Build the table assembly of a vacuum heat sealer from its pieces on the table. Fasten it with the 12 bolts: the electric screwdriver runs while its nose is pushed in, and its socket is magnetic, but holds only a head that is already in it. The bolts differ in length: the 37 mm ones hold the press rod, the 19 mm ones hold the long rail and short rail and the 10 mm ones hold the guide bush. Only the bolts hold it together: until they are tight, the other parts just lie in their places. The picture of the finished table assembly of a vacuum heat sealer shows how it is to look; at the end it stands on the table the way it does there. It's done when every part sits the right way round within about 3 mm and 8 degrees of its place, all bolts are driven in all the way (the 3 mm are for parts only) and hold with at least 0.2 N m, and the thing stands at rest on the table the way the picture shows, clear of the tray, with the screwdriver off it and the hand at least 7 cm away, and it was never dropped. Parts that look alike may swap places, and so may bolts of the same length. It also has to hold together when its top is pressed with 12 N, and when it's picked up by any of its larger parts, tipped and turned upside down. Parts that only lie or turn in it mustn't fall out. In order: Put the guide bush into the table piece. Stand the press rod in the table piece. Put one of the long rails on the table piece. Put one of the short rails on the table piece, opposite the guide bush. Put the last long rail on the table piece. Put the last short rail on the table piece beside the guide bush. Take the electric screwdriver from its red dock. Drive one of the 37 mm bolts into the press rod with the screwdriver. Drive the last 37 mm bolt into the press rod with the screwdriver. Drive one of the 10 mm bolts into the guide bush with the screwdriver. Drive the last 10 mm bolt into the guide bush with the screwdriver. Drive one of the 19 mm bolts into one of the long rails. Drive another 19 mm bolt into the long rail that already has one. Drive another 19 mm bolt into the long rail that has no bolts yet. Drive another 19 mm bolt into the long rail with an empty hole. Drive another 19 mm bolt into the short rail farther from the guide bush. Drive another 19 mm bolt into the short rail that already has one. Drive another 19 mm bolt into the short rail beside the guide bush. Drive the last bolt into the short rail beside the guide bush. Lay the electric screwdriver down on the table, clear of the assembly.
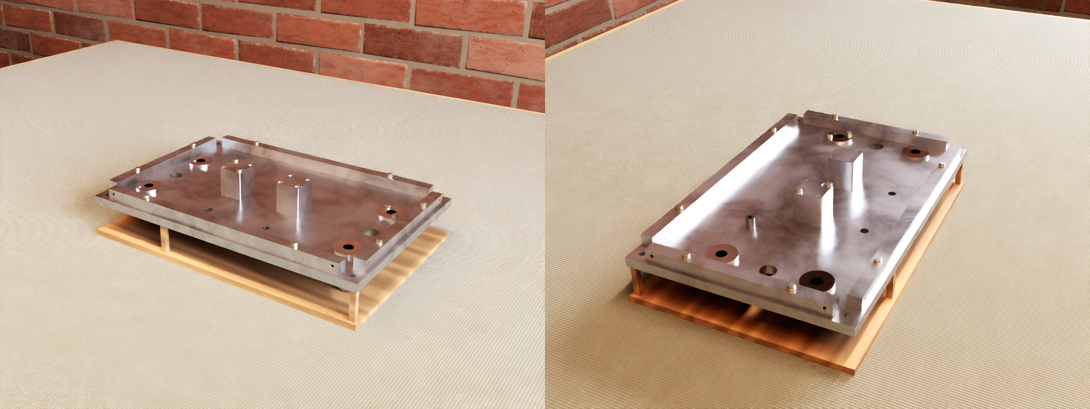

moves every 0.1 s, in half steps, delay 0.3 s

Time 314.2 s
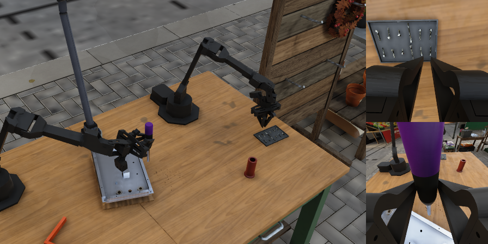C539 R486803599562541568575494435031 L620845679504600493415500447012

L514512508
L510502503501498498500
hold
hold
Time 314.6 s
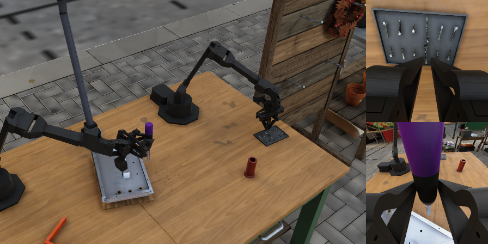C539 R486803599562541568575494435031 L624851683504600497418501443012

hold
hold
hold
hold
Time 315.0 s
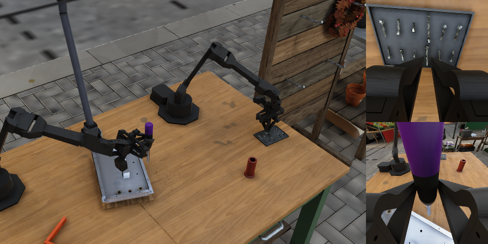C539 R486803599562541568575494435031 L624853683503600497418501443012

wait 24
L509492498499492496500
L508500492497484497500
L507506489497484497500
L505510491
L504508493499494498500
L502506494
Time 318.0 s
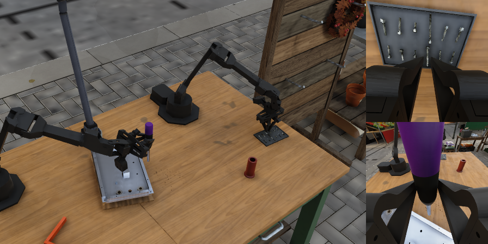C539 R486803599562541568575494435031 L625853683503600497421501439012

L500504494
L500502494
L500500494
L500500494
